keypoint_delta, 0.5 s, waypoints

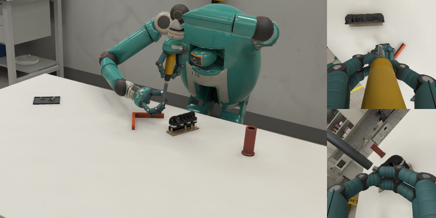R 35 688 1688, 76 7 -65, -51 68 -52, 0, tips 0 -7 129, 12 4 131, -12 2 130. L 44 552 1687, -13 99 -2, -85 -12 -52, 23, tips 0 21 145, 12 -18 146, -12 -19 146. Base. Camera 772, 2 38 92, 100 -5 0

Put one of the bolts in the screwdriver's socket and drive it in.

R500500500t500503498i500498499m500498499 L502502498511501508486497493t500481492i500510497m500512495
